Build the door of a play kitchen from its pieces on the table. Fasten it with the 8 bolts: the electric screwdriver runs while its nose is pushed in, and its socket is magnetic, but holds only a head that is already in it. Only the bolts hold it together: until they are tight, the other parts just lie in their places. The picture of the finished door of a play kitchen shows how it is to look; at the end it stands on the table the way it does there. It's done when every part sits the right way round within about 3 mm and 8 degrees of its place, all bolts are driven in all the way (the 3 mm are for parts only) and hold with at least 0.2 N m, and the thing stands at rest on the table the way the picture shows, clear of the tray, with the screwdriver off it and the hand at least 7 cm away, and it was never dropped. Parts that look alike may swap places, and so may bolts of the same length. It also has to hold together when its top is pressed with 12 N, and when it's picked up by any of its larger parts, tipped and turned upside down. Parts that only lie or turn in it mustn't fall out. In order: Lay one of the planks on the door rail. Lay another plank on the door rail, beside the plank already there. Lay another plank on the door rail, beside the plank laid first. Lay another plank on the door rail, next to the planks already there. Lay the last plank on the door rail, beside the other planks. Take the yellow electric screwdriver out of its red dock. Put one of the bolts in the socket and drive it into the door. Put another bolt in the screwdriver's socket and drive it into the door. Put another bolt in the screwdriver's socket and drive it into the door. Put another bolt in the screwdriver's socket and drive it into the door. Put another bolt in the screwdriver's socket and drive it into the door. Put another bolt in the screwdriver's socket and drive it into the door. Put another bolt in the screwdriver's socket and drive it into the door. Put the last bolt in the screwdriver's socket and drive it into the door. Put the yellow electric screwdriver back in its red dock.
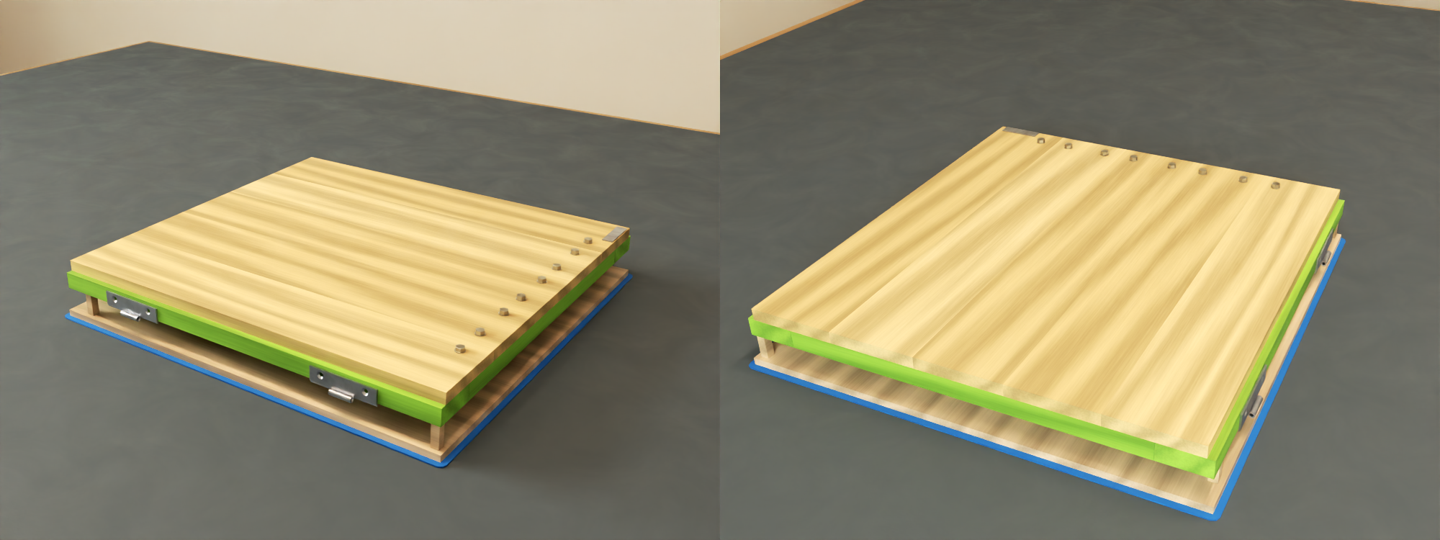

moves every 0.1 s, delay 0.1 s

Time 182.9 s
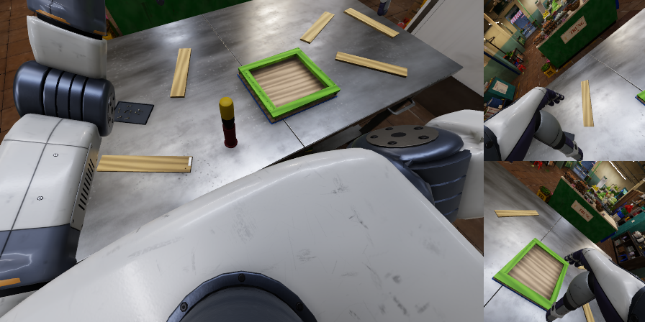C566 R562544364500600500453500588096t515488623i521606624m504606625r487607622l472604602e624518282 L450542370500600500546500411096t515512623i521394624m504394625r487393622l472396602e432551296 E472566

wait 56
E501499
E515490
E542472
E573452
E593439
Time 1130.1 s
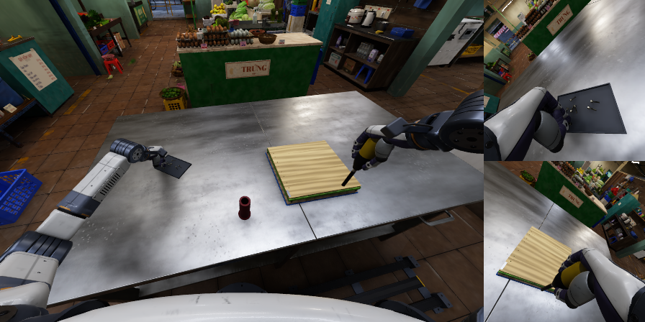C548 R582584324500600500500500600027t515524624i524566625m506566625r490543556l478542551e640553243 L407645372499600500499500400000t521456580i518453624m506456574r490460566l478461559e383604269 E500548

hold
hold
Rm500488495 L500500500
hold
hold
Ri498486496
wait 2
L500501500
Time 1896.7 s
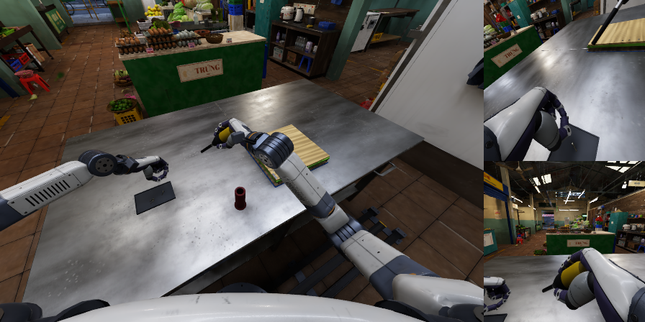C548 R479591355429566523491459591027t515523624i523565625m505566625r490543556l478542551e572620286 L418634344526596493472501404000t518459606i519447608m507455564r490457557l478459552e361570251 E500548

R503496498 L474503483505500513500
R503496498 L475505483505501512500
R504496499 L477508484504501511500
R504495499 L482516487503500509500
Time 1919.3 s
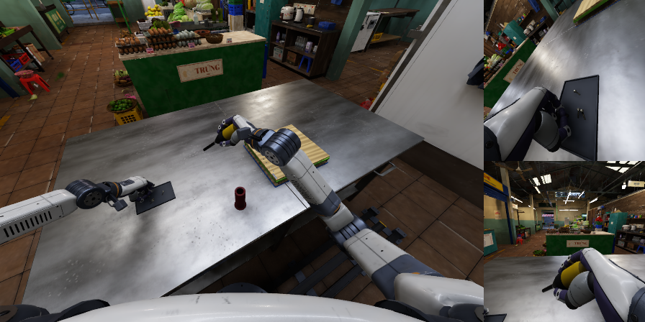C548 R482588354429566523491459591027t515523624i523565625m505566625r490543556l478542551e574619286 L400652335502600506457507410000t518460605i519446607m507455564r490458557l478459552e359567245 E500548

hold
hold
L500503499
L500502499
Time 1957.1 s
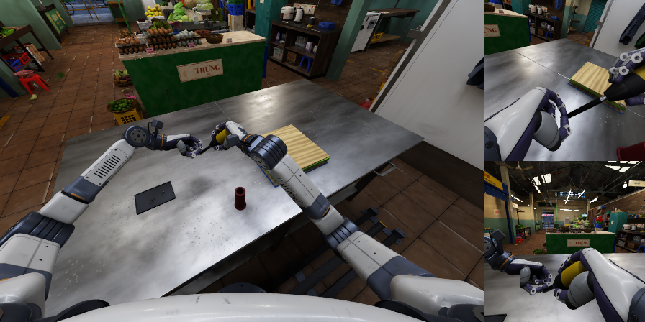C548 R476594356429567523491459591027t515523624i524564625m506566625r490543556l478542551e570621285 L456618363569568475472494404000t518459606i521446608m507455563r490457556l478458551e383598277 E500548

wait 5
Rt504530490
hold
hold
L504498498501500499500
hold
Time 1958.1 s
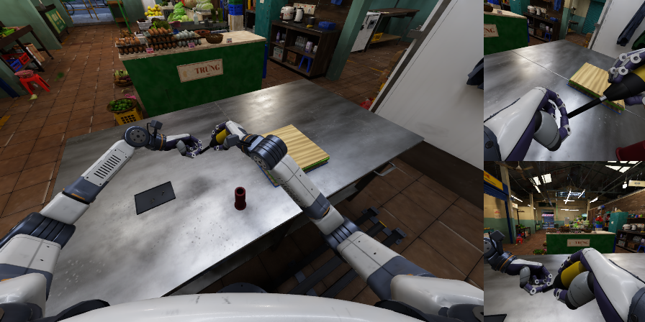C548 R476594356429567523491459591027t515523624i524564625m506566625r490543556l478542551e570621285 L456618363570567475472494404000t518459606i521446608m507455563r490457556l478458551e383598277 E500548

Rt505530490i498489497 L504498498500500500500
L504497499500499501500
L504497499499498503500
L504497498499498504500
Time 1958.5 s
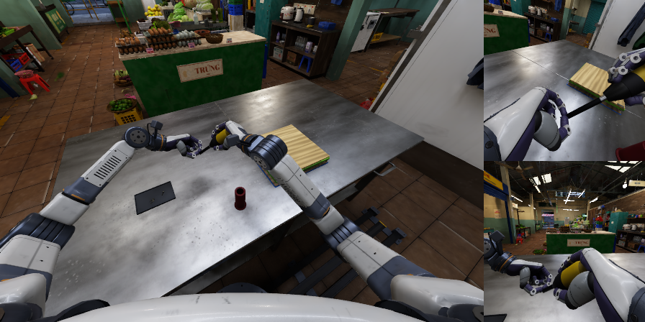C548 R476594356429567523491459591027t516523624i524564625m506566625r490543556l478542551e570621285 L457618363570568476473494404000t518459606i521446608m507455563r490457556l478458551e383598276 E500548

L504497498500499503500t502490494
hold
L504497499501502497500
L504498499502504494500
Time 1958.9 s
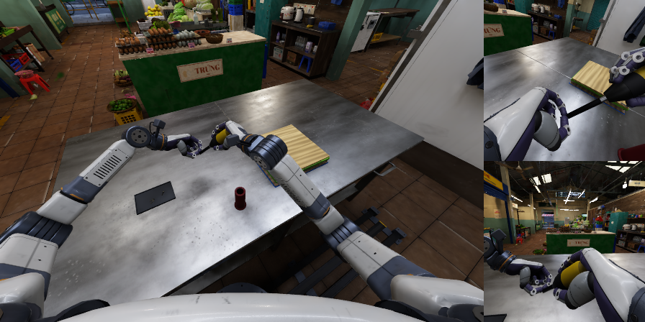C548 R476594356429567523491459591027t516523624i524564625m506566625r490543556l478542551e570621285 L457618363567570477475492403000t518459606i521446608m507455563r490457556l478458551e383597277 E500548

Rt503530490 L504498499502504494500
L503497499501502497500
hold
hold
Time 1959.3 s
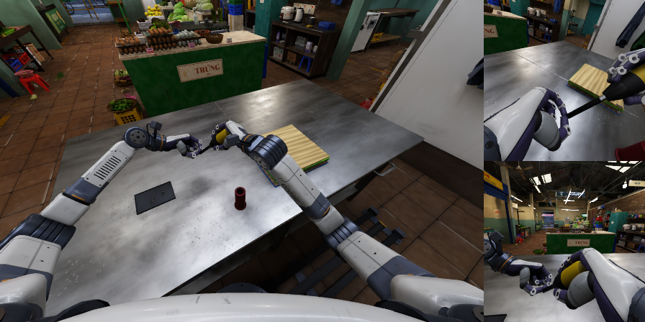C548 R476594356429566523491459591027t516523624i524564625m506566625r490543556l478542551e570621285 L457618363571566476471495404000t518459606i521446608m507455563r490457556l478458551e384599276 E500548

L504498499
Lt503490494
hold
hold
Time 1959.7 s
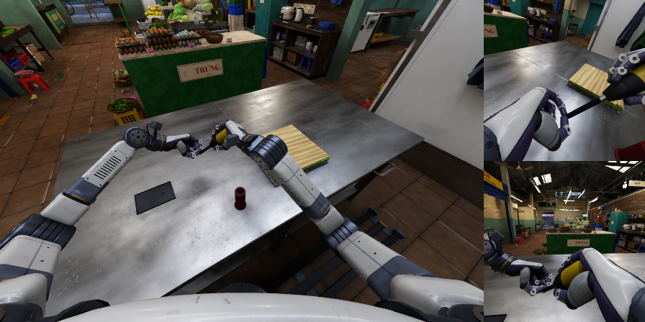C548 R476594356429566523491459591027t516523624i524564625m506566625r490543556l478542551e570621285 L457618363571566476471495404000t518459606i521446608m507455563r490457556l478458551e384599276 E500548

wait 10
Rm499489496
hold
hold
hold
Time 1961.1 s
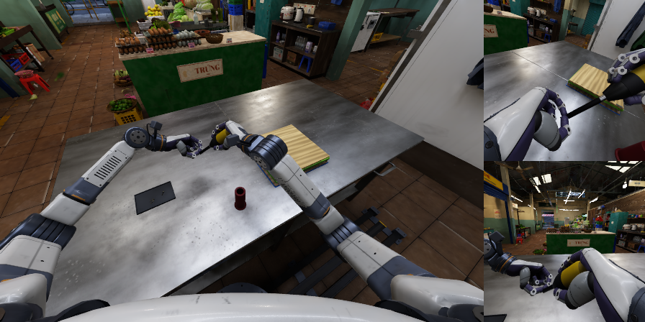C548 R476594356429566523491459591027t516523624i524564625m505566625r490543556l478542551e570621285 L457618363571566476471495404000t518459606i521446608m507455563r490457556l478458551e384599276 E500548

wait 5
Rt503530490
hold
hold
hold
hold
Rt502530490
hold
hold
hold
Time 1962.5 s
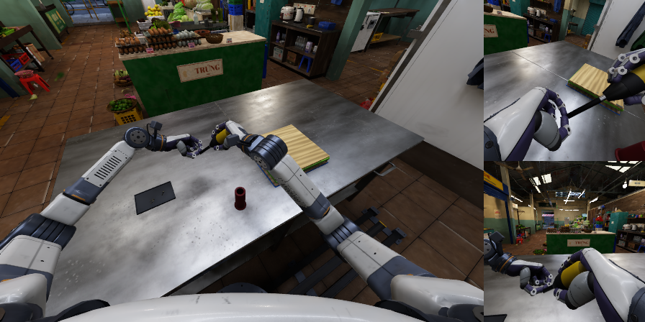C548 R476594356429566523491459591027t515523624i524564625m505566625r490543556l478542551e570621285 L457618363571566476471495404000t518459606i521446608m507455563r490457556l478458551e384599276 E500548

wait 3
Lt504490495
hold
Lt504490494
hold
hold
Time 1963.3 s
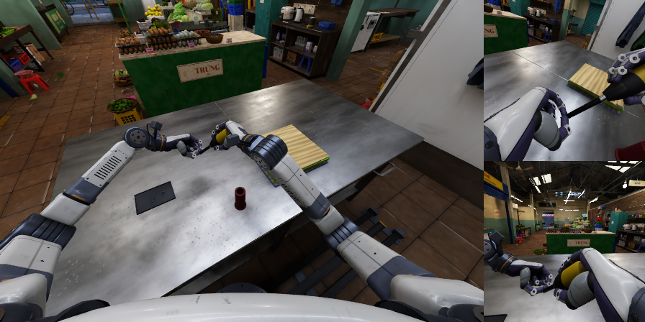C548 R476594356429566523491459591027t515523624i523564625m505566625r490543556l478542551e570621285 L457618363571566476471495404000t519459606i521446608m507455563r490457556l478458551e384599276 E500548

L503497499499500498500
L503498498497499495500
L503498498496499493500
L503498498496499491500
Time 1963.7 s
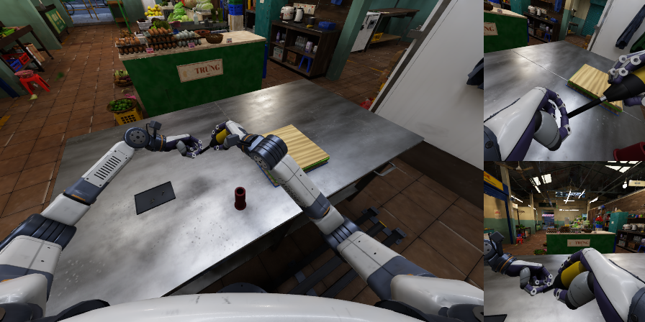C548 R476594356429566523491459591027t515523624i523564625m505566625r490543556l478542551e570621285 L457618363573564475472494404000t519458606i521446608m507455563r490457556l478458551e384599276 E500548

L504498498496499491500
L504498499496499491500
L504498499496499491500
L504498499495499491500
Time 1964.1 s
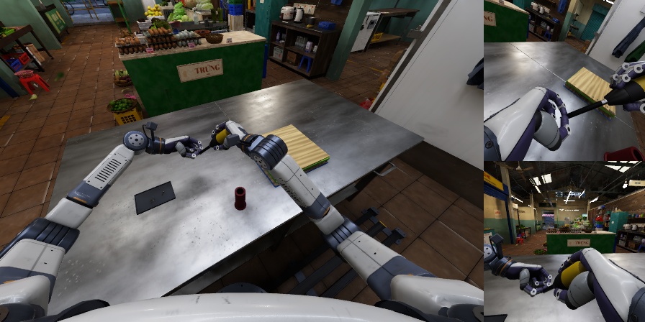C548 R476594356429566523491459591027t515523624i524564625m505566625r490543556l478542551e570621285 L457617362581552472473491404000t519458606i521446608m507455563r490457556l478458551e386603275 E500548

L504498498495499492500
L504498498496499493500
L504498498498499495500
hold
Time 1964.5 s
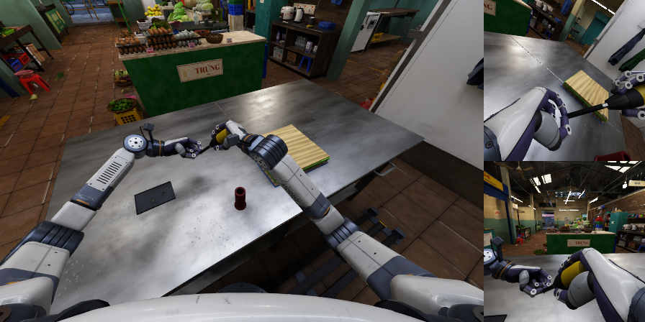C548 R476594356429566523491459591027t515523624i524564625m505566625r490543556l478542551e570621285 L457617362587541471474487404000t519458606i521446608m507455563r490457556l478458551e387605274 E500548

hold
hold
hold
hold
hold
hold
hold
hold
Lt504491495
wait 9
Rt504530489
hold
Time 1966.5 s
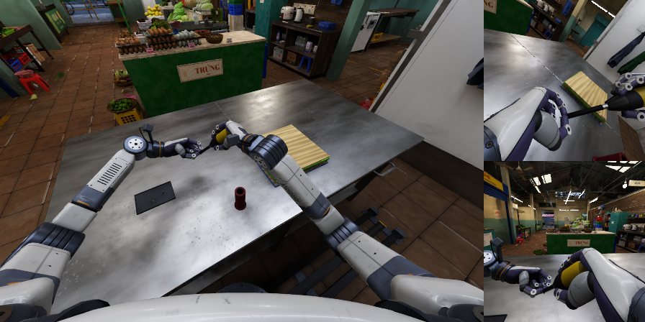C548 R476594356429566523491459591027t515523624i524564625m505566625r490543556l478542551e570621285 L458617362587540472475487404000t519458605i521446608m507455563r490457556l478458551e387605274 E500548

hold
Rt503530490
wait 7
Li500512492
hold
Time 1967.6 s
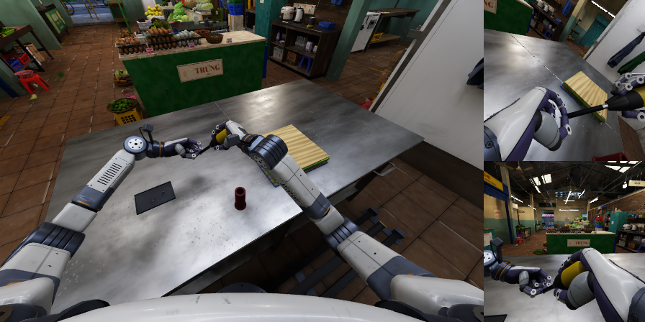C548 R476594356429566523491459591027t515523624i524564625m505566625r490543556l478542551e570621285 L458617362587540472475487404000t519458605i521446608m507455563r490457556l478458551e387605274 E500548

hold
Li501511492
hold
hold
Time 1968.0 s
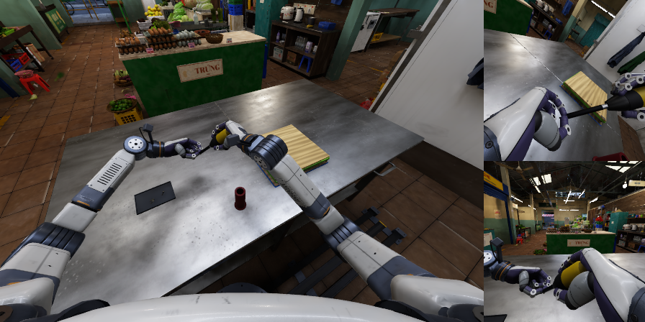C548 R476594356429566523491459591027t515523624i524564625m505566625r490543556l478542551e570621285 L458617362587540472474487404000t518458605i519446608m507455563r490457556l478458551e387605274 E500548

Li502511493
hold
hold
Li501512492
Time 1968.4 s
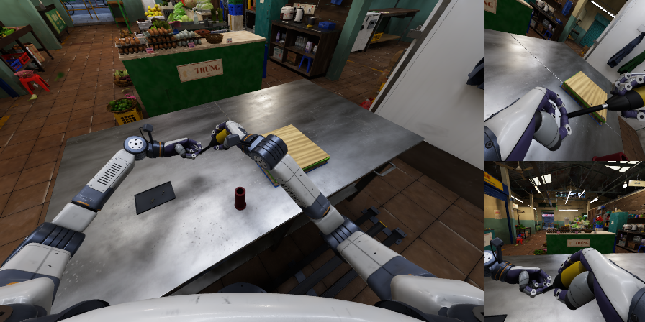C548 R476594356429566523491459591027t515523624i524564625m505566625r490543556l478542551e570621285 L458618362587540472475487404000t519458605i521446608m507455563r490457556l478458551e387605274 E500548

hold
hold
Li502511493
Lt505491496
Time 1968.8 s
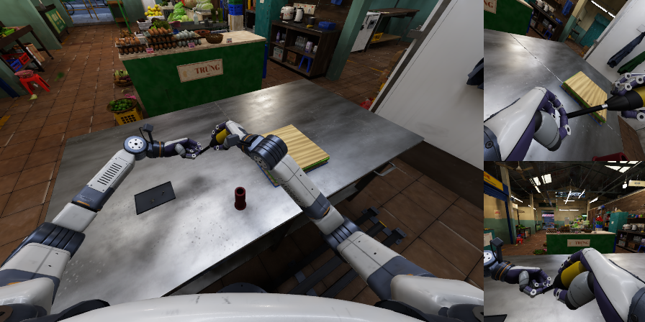C548 R476594356429566523491459591027t515523624i524564625m505566625r490543556l478542551e570621285 L458617362587540472474487404000t518458605i519446608m507455563r490457556l478458551e387605274 E500548

Li502511492
Li501512491
Lt499493496i500511493
hold
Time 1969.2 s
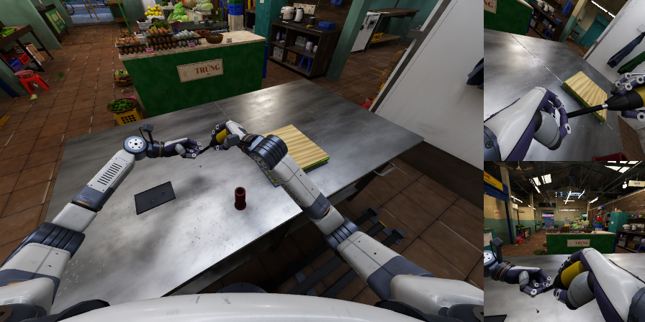C548 R476594356429566523491459591027t515523624i524564625m505566625r490543556l478542551e570621285 L458617362587540472474487404000t518456604i519447607m507455563r490457556l478458551e387605274 E500548

hold
Lt501492496
hold
hold
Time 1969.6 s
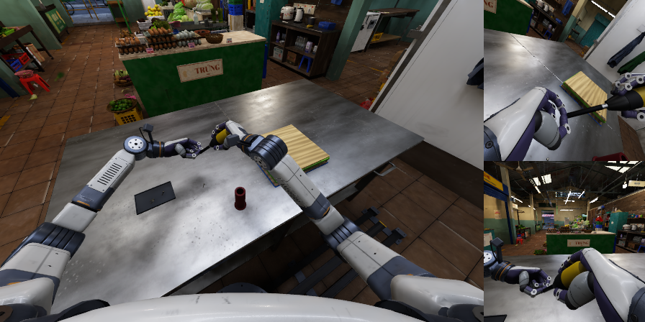C548 R476594356429566523491458591027t515523624i524564625m505566625r490543556l478542551e570621285 L458617362587540471474487404000t518456605i520448607m507455563r490457556l478458551e387605274 E500548

R497503500500500500500
Lt501493496
Lt501494496i500508496m500500501
Lt501495497i500507497l501501501
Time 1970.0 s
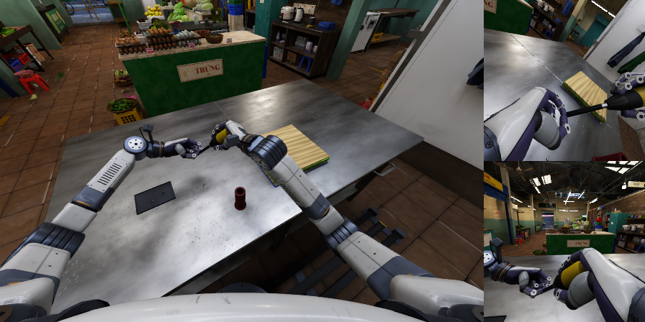C548 R476594356429566524491458590027t515523624i524564625m505566625r490543556l478542551e569621285 L458617362587540472475487404000t518456605i520448607m507455563r490457556l478458551e387605274 E500548

Lt501496498i500506497m500500502r500501501
Lt502497499i501505498m500500502r500501502l501501502
Lt502498499i501504498m500500503
Li501503498m500501503r500501502l500501502
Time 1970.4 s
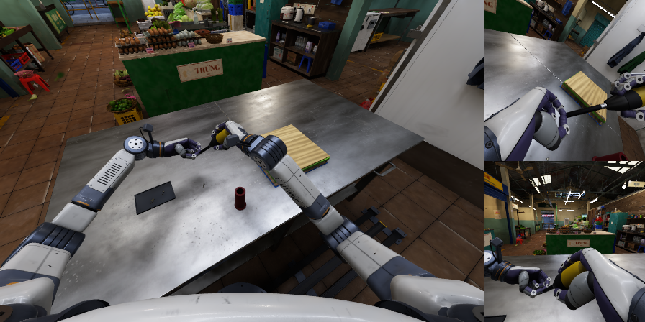C548 R476594356429566523491458590027t515523624i524564625m505566625r490543556l478542551e569621285 L458617362587540472474487404000t516457605i519448607m507456565r490458558l479459553e387605274 E500548

Rt503530490 Lm500501503r500501502l500501502
Lr500501502
Li500504499
Lm500500501l500500501
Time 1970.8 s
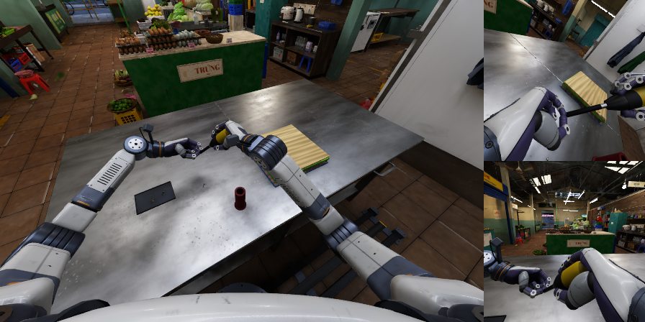C548 R476594356429566524491458590027t515523624i524564625m505566625r490543556l478542551e569621285 L458617362587540472474487404000t517457605i519447607m507457568r490459560l479460555e387605274 E500548

Lr500500501
hold
hold
hold
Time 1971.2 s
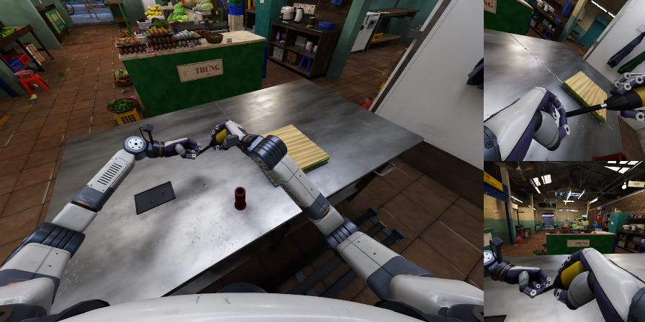C548 R476594356429566523491458590027t515523624i524564625m505566625r490543556l478542551e569621285 L458617362587540472474487404000t516457605i519447608m507457569r490459561l478460555e387605274 E500548

hold
hold
hold
hold
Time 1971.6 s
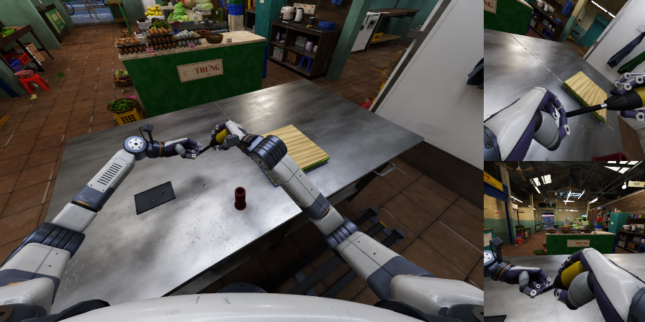C548 R476594356429566523491458590027t515523624i524564625m505566625r490543556l478542551e569621285 L458617362587540472475487404000t516457605i519447608m507457569r490459561l478460555e387605274 E500548

hold
hold
hold
hold
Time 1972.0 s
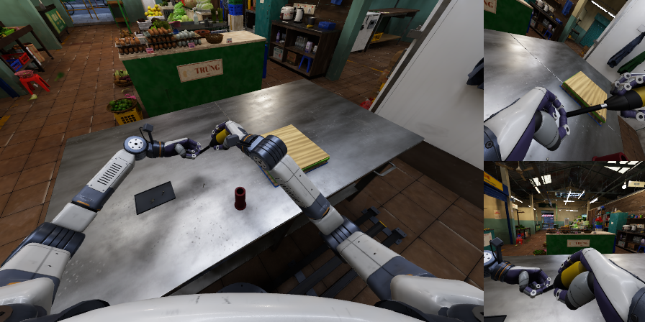C548 R476594356429566523491458590027t515523624i524564625m505566625r490543556l478542551e569621285 L458617362587540472474487404000t516457605i519447608m507457569r490459561l478460555e387605274 E500548

hold
hold
hold
hold
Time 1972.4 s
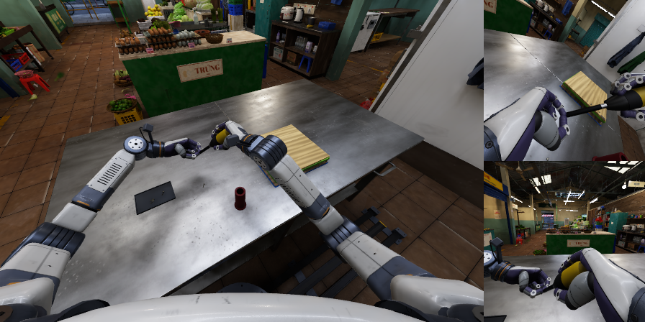C548 R476594356429566523491458590027t515523624i524564625m505566625r490543556l478542551e569621285 L458617362587540472474487404000t516457605i519447608m507457569r490459561l478460555e387605274 E500548

hold
hold
hold
hold
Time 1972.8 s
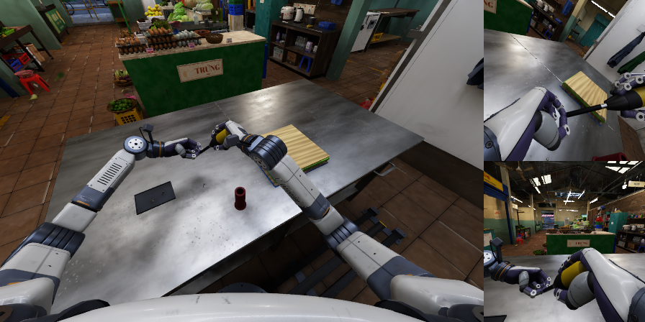C548 R476594356429566523491458590027t515523624i524564625m505566625r490543556l478542551e569621285 L458617362587540472474487404000t516457605i519447608m507457569r490459561l478460555e387605274 E500548

hold
hold
hold
hold
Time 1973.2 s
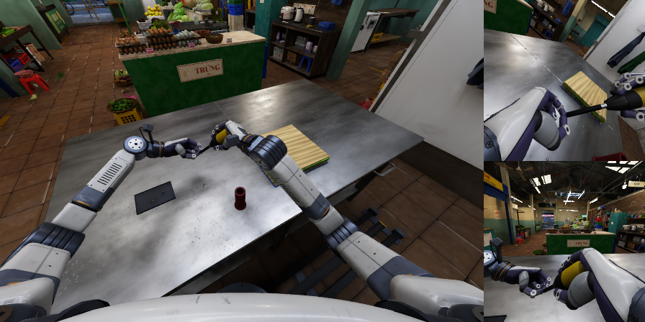C548 R476594356429566523491458590027t515523624i524564625m505566625r490543556l478542551e569621285 L458617362587540472474487404000t516457605i519447608m507457569r490459561l478460555e387605274 E500548

hold
hold
hold
hold
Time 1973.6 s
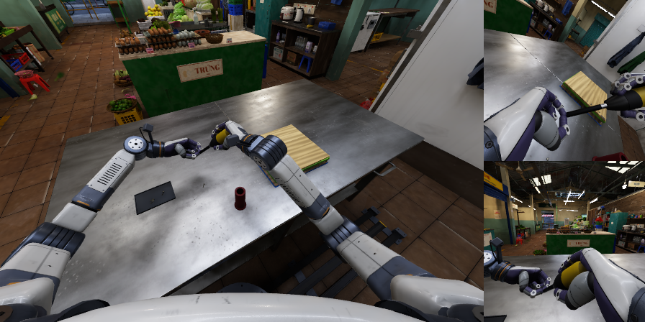C548 R476594356429566523491458591027t515523624i524564625m505566625r490543556l478542551e569621285 L458617362587540472474487404000t516457605i519447608m507457569r490459561l478460555e387605274 E500548

Ri498488496
hold
hold
R498503500
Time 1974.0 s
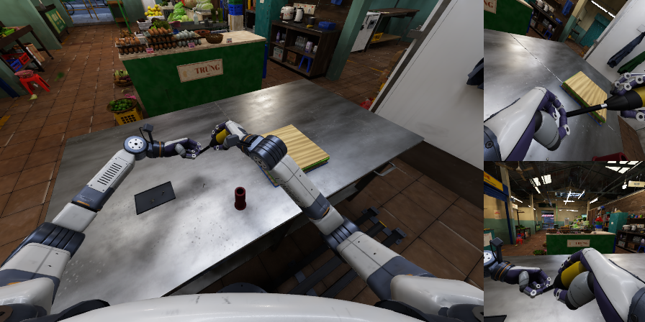C548 R476594356429566523491458591027t515523624i523564625m505566625r490543556l478542551e569621285 L458617362587540472474487404000t516457605i519447608m507457569r490459561l478460555e387605274 E500548

hold
hold
hold
hold
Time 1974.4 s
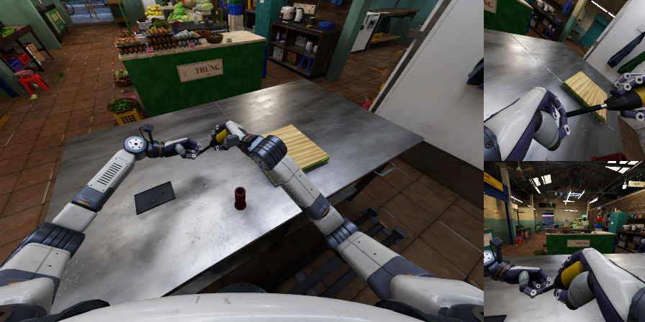C548 R476594356429566523491458590027t515523624i523564625m505566625r490543556l478542551e569621285 L458617362587540472474487404000t516457605i519447608m507457569r490459561l478460555e387605274 E500548

hold
hold
hold
hold
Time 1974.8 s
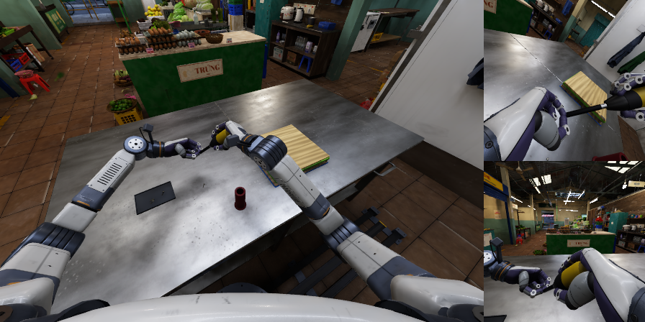C548 R476594356429566523491458591027t515523624i523564625m505566625r490543556l478542551e570621285 L458617362587540472474487404000t516457605i519447608m507457569r490459561l478460555e387605274 E500548

hold
Li501504498
hold
hold
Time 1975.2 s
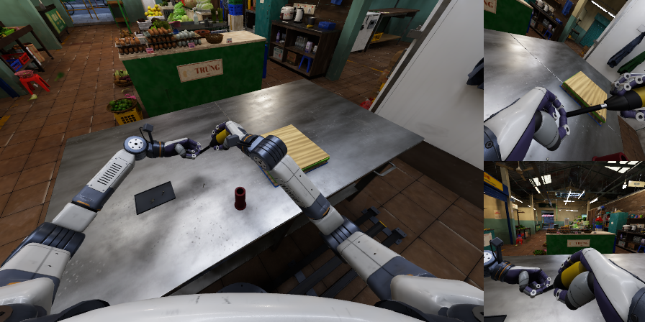C548 R476594356429566523491458591027t515523624i523564625m505566625r490543556l478542551e570621285 L458617362587540472474487404000t516457605i519447608m507457569r490459561l478460555e387605274 E500548

hold
hold
hold
hold
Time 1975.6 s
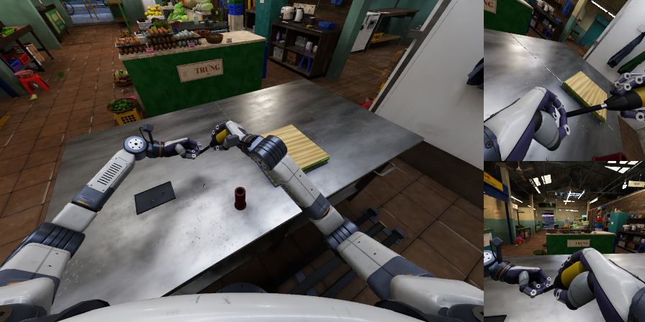C548 R476594356429566523491458591027t515523624i523564625m505566625r490543556l478542551e570621285 L458617362587540472475487404000t517457605i519447608m507457569r490459561l478460555e387605274 E500548

hold
hold
hold
hold
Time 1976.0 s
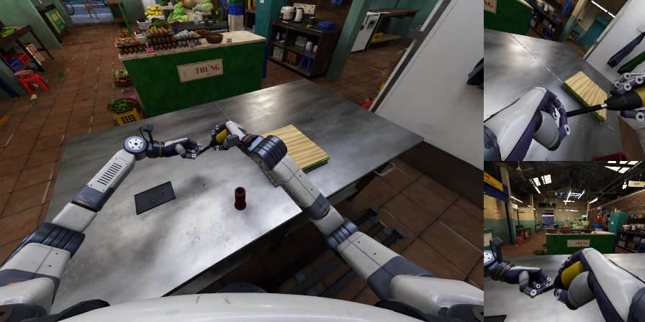C548 R476594356429566523491458591027t515523624i523564625m505566625r490543556l478542551e570621285 L458617362587540472475487404000t517457605i519447608m507457569r490459561l478460555e387605274 E500548

hold
hold
hold
hold
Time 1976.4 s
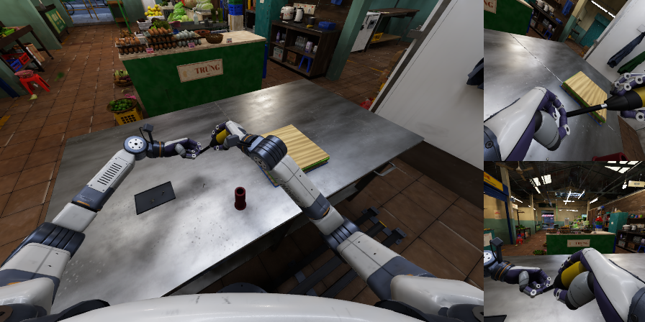C548 R476594356429566523491458591027t515523624i523564625m505566625r490543556l478542551e570621285 L458617362587540472475487404000t517457605i519447608m507457569r490459561l478460555e387605274 E500548

hold
hold
hold
hold
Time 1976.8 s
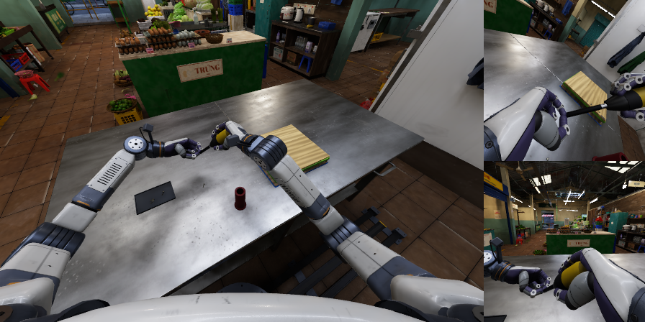C548 R476594356429566523491458591027t515523624i523564625m505566625r490543556l478542551e570621285 L458617362587540472475487404000t517457605i519447608m507457569r490459561l478460555e387605274 E500548

hold
hold
hold
hold
